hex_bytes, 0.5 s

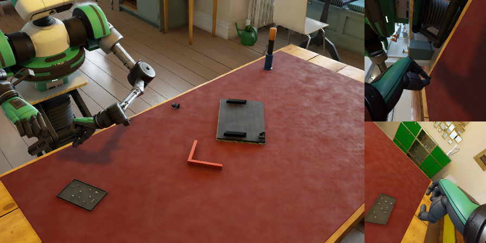R -426 683 879, 18 97 -19, 78 -25 -57, 17, tips 17 24 107, 17 69 108, 6 44 74, -10 40 66, -21 39 60. L -408 895 1126, -54 74 -39, 70 14 -70, 0, tips 15 -41 124, 16 -53 126, 6 -45 64, -10 -42 57, -22 -41 52. Base. Camera 1720, 0 58 82, 100 0 0

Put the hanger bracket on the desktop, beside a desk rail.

800800800800800800D078008008008008008008008008008008008008008008008008008007FF80C7FFFFF800800800800800800800800800800800800800800800800D67801
